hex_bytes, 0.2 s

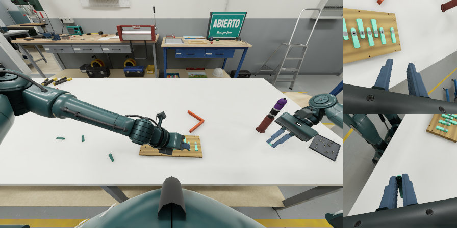R 411 410 280, -61 75 -26, -55 -16 82, 10. L 48 415 267, 63 74 24, 75 -51 -42, 27. Base. Head 0 42. Camera 544, 0 67 74, 100 0 0

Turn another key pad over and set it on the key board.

A189068C27AAA089FAFF97F295C7C167396F8E2C09800800800800800
